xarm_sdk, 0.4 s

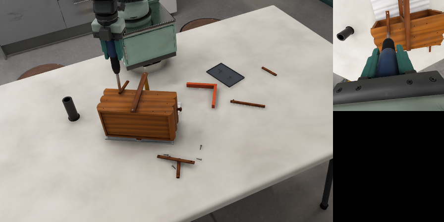R 335 -201 317, 4 -5 -100, 55 84 -2, 34. Camera 1240 -337 920, -67 22 -70, 39 92 -8
arm.set_servo_cartesian([334.9, -200.9, 317.0, -178.7, 3.6, 146.9])
arm.set_gripper_position(308)

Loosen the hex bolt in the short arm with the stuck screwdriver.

arm.set_servo_cartesian([333.5, -200.9, 311.1, -179.0, 3.2, 146.7])
arm.set_gripper_position(4)
